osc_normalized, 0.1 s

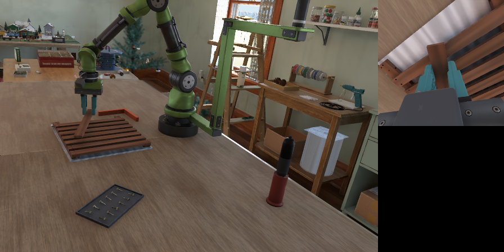R 342 -99 72, 0 0 -100, -93 36 0, 25. Camera 584 1042 476, -49 -80 -36, -87 48 11

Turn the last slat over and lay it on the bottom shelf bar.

[-0.063, -0.040, 0.000, -0.006, 0.011, -0.184, 1.00]
